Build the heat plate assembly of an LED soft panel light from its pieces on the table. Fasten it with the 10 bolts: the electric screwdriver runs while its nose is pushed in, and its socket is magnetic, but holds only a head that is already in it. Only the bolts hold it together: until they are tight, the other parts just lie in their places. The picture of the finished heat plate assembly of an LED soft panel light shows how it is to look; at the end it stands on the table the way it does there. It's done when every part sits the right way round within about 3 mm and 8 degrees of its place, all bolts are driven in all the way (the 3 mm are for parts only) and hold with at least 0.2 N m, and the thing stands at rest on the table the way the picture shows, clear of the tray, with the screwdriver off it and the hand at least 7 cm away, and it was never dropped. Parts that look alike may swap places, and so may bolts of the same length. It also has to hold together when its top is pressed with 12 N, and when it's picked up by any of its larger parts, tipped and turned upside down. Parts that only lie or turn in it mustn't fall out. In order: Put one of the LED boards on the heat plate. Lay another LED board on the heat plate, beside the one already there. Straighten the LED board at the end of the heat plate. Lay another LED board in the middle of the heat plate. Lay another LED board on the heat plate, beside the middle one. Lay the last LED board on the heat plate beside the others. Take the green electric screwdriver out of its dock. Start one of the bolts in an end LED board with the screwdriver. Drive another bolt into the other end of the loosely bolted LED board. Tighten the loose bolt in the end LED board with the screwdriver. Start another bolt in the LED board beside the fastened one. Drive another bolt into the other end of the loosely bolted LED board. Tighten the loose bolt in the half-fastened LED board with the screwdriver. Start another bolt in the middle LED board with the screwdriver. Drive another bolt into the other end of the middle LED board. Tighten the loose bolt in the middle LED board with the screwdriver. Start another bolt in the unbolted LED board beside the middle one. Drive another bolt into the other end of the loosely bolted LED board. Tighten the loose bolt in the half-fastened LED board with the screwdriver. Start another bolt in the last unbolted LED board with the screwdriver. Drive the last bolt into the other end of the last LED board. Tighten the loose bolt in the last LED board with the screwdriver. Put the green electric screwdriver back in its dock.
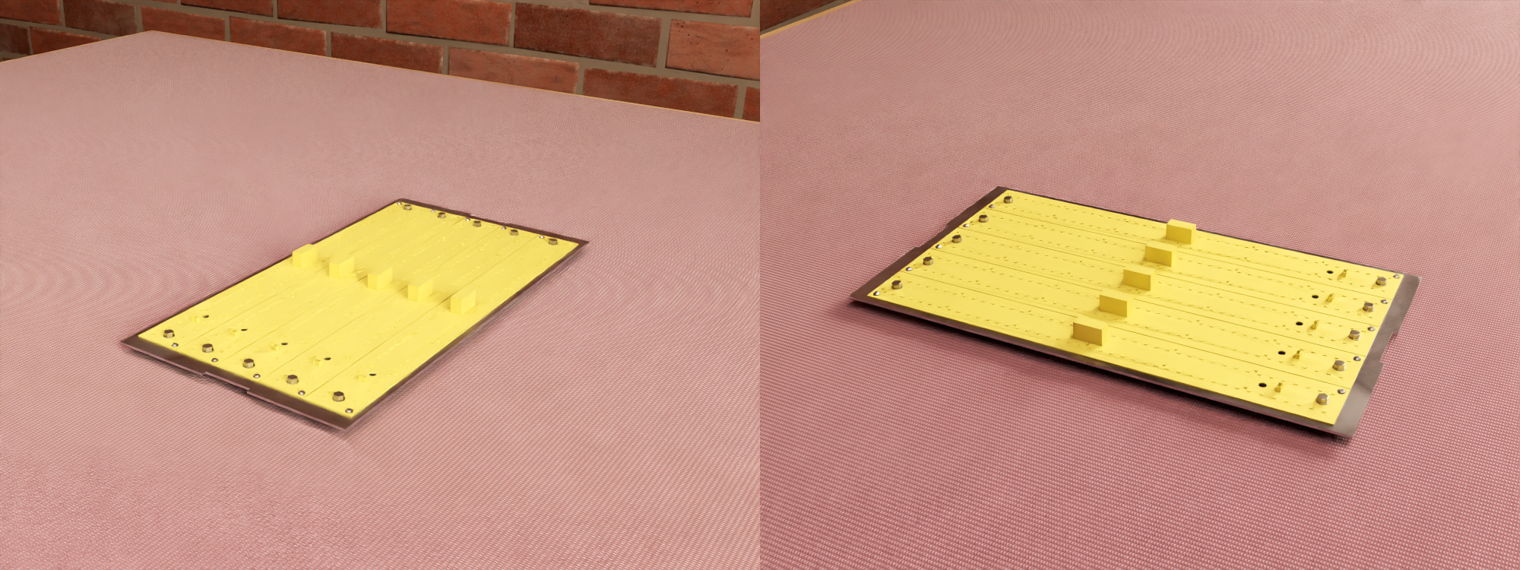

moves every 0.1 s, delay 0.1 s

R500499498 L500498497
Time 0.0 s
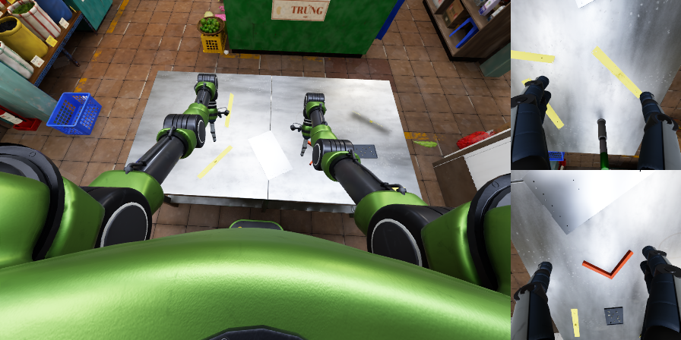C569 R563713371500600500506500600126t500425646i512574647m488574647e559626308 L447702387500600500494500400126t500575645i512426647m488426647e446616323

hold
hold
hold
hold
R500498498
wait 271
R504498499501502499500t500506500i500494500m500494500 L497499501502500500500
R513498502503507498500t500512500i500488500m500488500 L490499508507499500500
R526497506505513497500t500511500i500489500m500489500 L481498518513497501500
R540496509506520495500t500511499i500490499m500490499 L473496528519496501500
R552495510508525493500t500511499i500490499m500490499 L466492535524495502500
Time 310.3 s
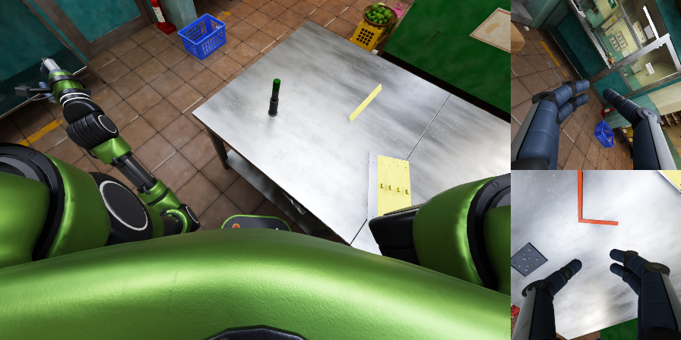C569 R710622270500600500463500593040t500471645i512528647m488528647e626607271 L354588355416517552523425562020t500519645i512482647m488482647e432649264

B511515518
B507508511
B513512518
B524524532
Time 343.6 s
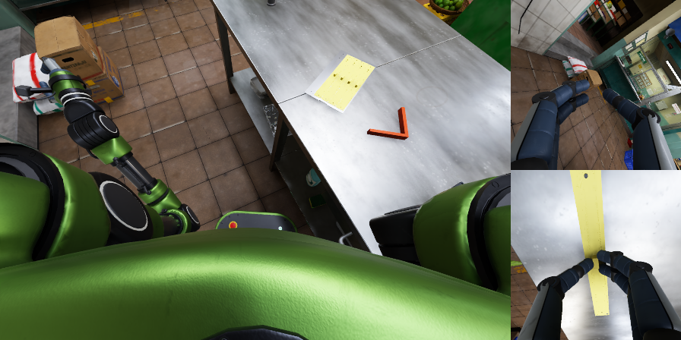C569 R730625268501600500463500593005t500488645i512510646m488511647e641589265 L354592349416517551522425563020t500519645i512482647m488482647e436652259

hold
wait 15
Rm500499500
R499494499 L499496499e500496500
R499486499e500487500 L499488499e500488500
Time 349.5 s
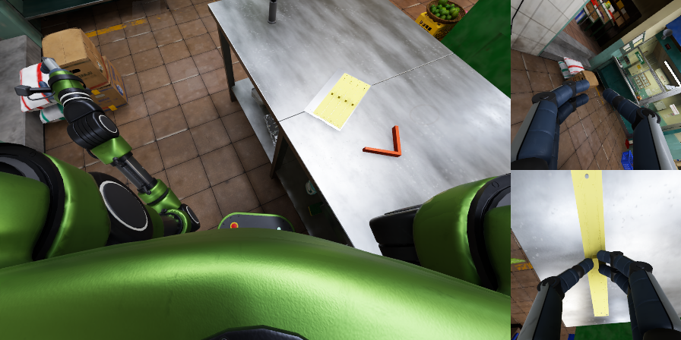C568 R738625272501600500463500593005t500488645i512510646m488510646e649589268 L362592352415517551522425563020t500519645i512482647m488482647e444653261

R503494528507504494500
R503491542510506491500
R503489552512509489500
R503488558514510488500
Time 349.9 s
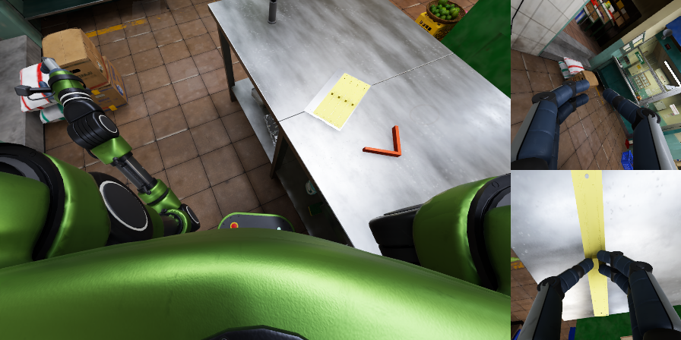C568 R739624280506600506466496594005t500488645i512510646m488510646e648588271 L362592352415517551522425563020t500519645i512482647m488482647e444653261

R503487561515511489500
R502487564516511489500
R501485566517512490500
R499484567518512491500m500499500
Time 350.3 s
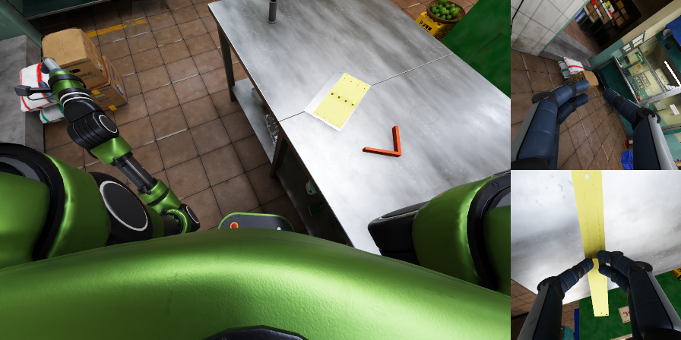C568 R740620301521595521477484596005t500488645i512510646m488510646e647588278 L362592352415517551522425563020t500519645i512482647m488482647e444653261

R497482567518513492500
R495481565518514493500
R493480564518514494500t500501500
R489479563519515495500m500498499
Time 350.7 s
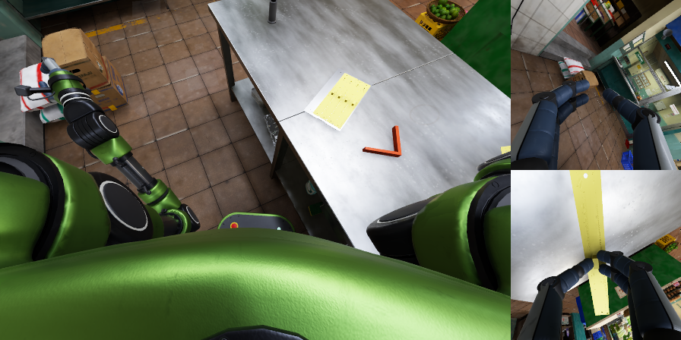C568 R740615325534587536489466593005t500488645i512510646m488511647e644585286 L362592352415517551522425563020t500519645i512482647m488482647e444653261

R486480563520516496500
R484481562520516497500
R482482562520517499500t500502499
R478482561520518500500m500499500
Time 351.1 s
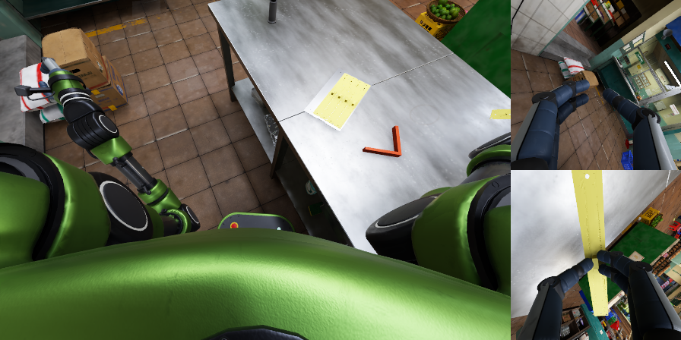C568 R737609344545577546502448586005t500488646i512510646m488510646e640584293 L362592351415517551522425563020t500519645i512482647m488482647e444653261

R473483561520519502500
R469486559520520504500
R466490558520520506500
R463494555520521507500
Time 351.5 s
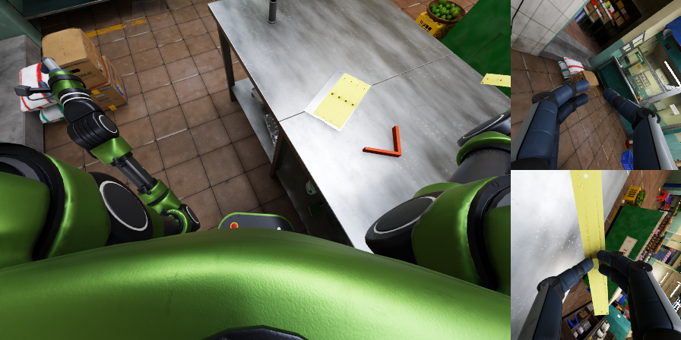C568 R728603368556565552522429566005t500488645i512510646m488510647e635582302 L362592351415517551522425563020t500519645i512482647m488482647e444653261

R460498553519522509500
R456503550518522511500
R452505549517522512500m500498499
R448508546516522514500
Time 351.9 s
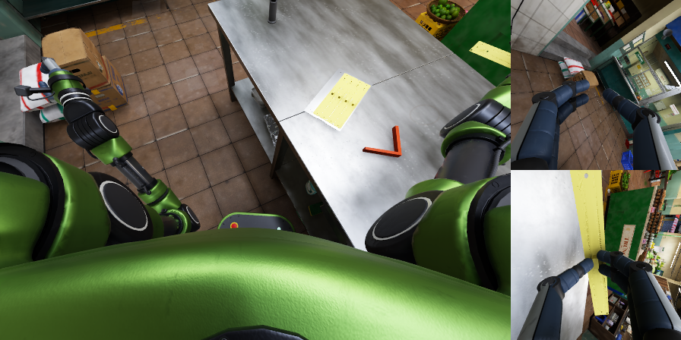C569 R715602386563560550544420541005t500488645i512510646m488510647e628583310 L362592351415517551522425563020t500519645i512482647m488482647e444653261

R445509543515522515500
R443511538513521516500
R442514535511520517500
R443516531509519517500
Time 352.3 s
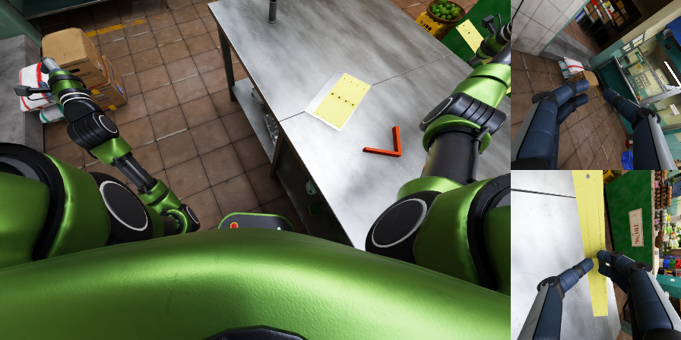C569 R696605401565563544564425513005t500488645i512510646m488510646e620586316 L362592351415517551522425563020t500519645i512482647m488482647e444653261

R443519528507519518500
R442520524506518518500
R441521521505517518500m500499500
R440521519504517518500
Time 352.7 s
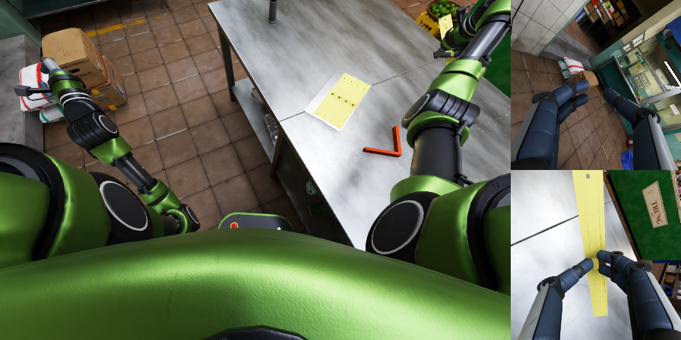C569 R677612411560572535579440490005t500488645i512510646m488510646e612588321 L362592351415517551522425563020t500519645i512482647m488482647e444653261

R441521518503516518500
R441522517501515519500
R440523515500515519500
R438521514499514518500
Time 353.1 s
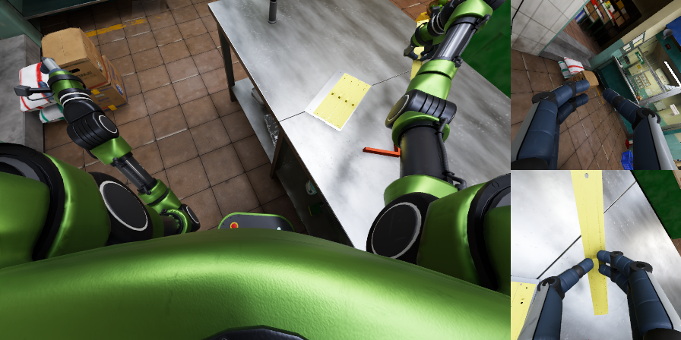C569 R656620417549583527586458472005t500488645i512510646m488510647e605591324 L362592351415517551522425563020t500519645i512482647m488482647e444653261

R437521513498514518500
R438521511498513518500
R438522508497513518500m500498499
R437521506496512518500
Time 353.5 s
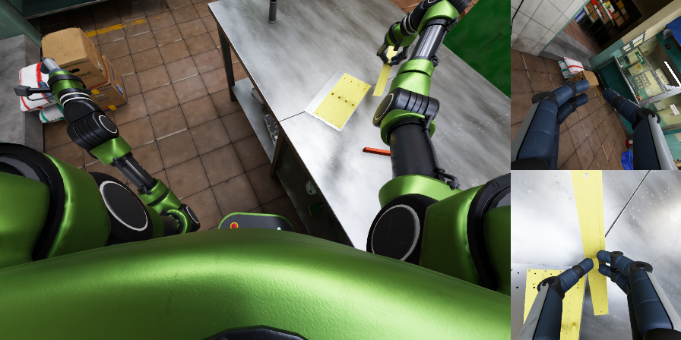C569 R638627421536591519588474460005t500488645i512510646m488510647e598593327 L362592351415517551522425563020t500519645i512482647m488482647e444653261

R437518504495511518500
R439514502495511517500
R444511500495510515500
R452509498495508513500
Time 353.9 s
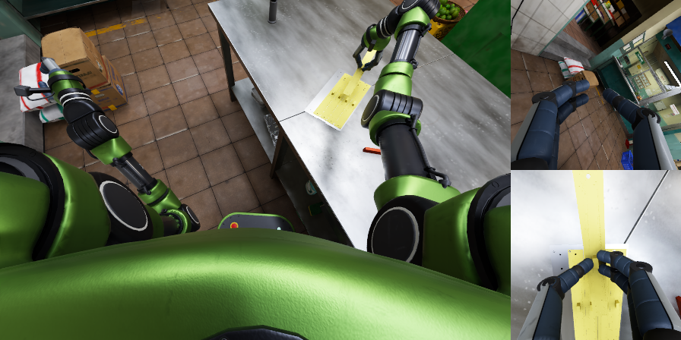C569 R613635423516598508584491447005t500488645i512510646m488510646e591596329 L362592351415517551522425563020t500519645i512482647m488482647e444653261

R460508497495506511500
R469506497496505509500
R478504497497504506500
R488501498
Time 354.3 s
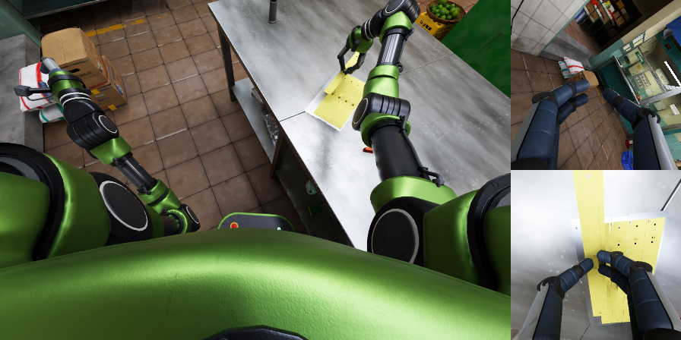C569 R600638422504600502580498441005t500488645i512510646m488510646e587598329 L362592351415517551522425563020t500519645i512482647m488482647e445653261

hold
R499499499500500501500
hold
hold
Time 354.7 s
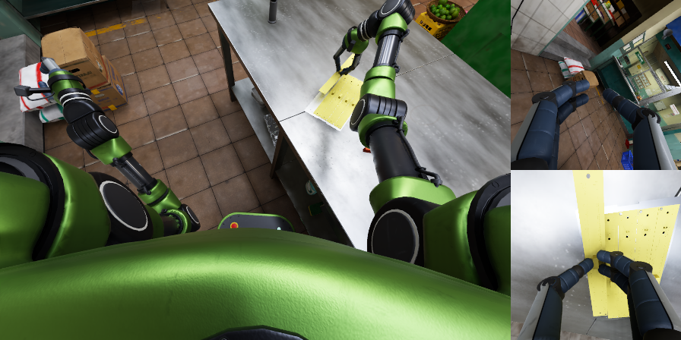C569 R595639422500600500579500438005t500488645i512510646m488510646e586599329 L362592351415517551522425563020t500519645i512482647m488482647e445653261

hold
hold
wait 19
R495501494
R489503487500499500500
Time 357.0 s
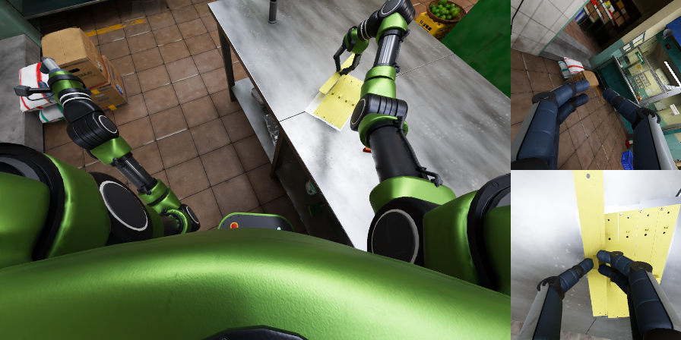C569 R595639422500600500579500439005t500488645i512510646m488510646e586598329 L362592351415517551522425563020t500519645i512482647m488482647e445653261

R483505480
R481505477500498500500
R480506475500498500500
R480507474500498500500
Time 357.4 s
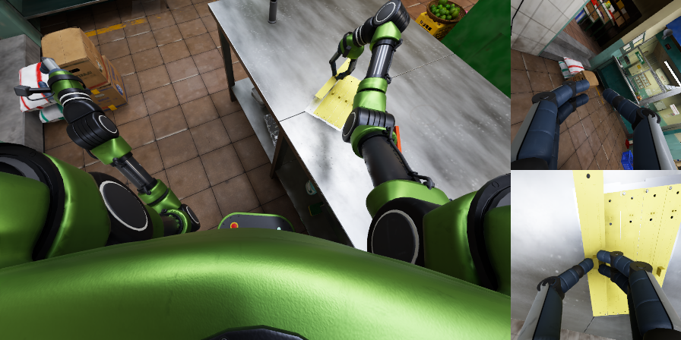C569 R590640416500600500580500440005t500488645i512510646m488510646e584607325 L362592351415517551522425563020t500519645i512482647m488482647e445653261

R480509475500498500500
R481511477
R486513483499498500500
R492513490
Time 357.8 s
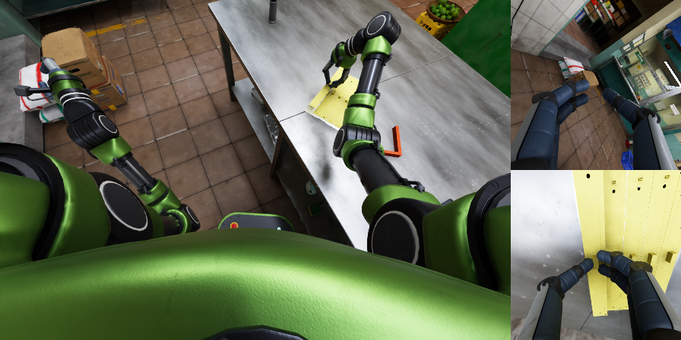C569 R584643408500600501581500441005t500488645i512510646m488510646e580617319 L362592351415517551522425563020t500519645i512482647m488482647e445653261

R497509496
hold
R500501499
hold
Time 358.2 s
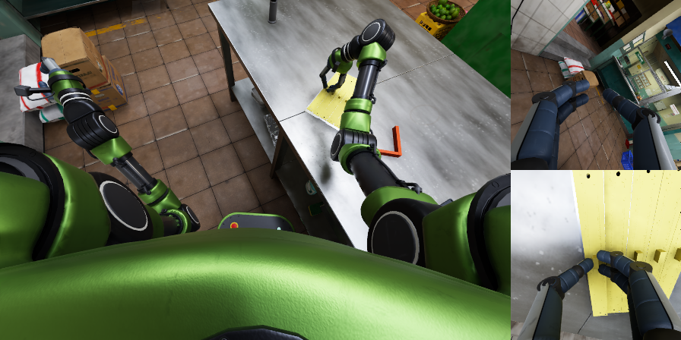C569 R582647406500600500582500442005t500488645i512510646m488510646e579620317 L362592351415517551522425563020t500519645i512482647m488482647e445653261

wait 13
R500500500
hold
R501501500
R500502499
R500502499
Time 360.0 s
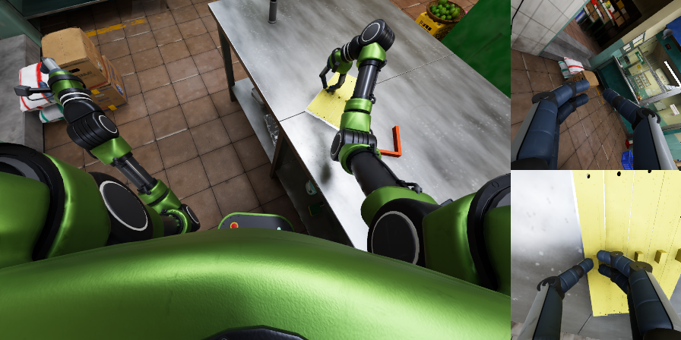C569 R582647406500600499582500442005t500488645i512510646m488510646e579620317 L362592351415517551522425563020t500519645i512482647m488482647e445653261

R499502499
R500501499m500499500
hold
hold
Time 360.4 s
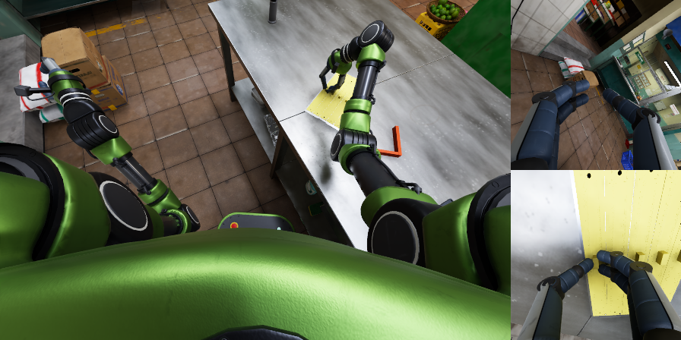C569 R582648406500600500582500442004t500488645i512510646m488510647e579620317 L362592351415517551522425563020t500519645i512482647m488482647e445653261

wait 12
R500499499
R500497499
R500496499
R500496499501499500500m500498499
R500498499
R500501499
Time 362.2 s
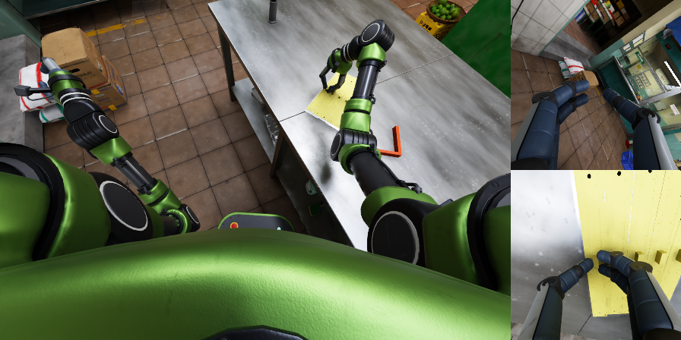C569 R582647406500600500582500442005t500488645i512510646m488510647e579620317 L362592351415517551522425563020t500519645i512482647m488482647e445653261

R500502499
R499503499m500499500
hold
hold
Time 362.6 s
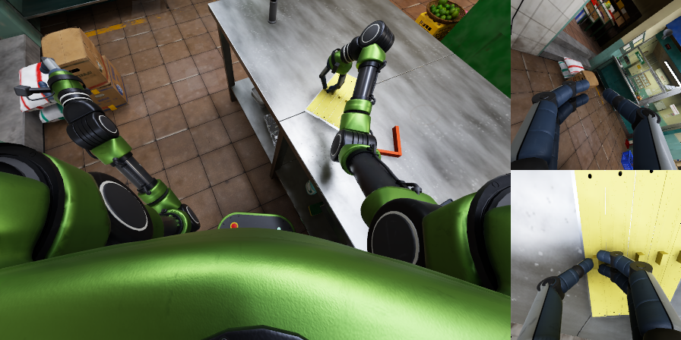C569 R582648406500600500582500443005t500488645i512510646m488510647e579621316 L362592351415517551522425563020t500519645i512482647m488482647e445652261

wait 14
R500499499
R500498498
R500497498500499500500
Rm500498499
R501499499t500502499
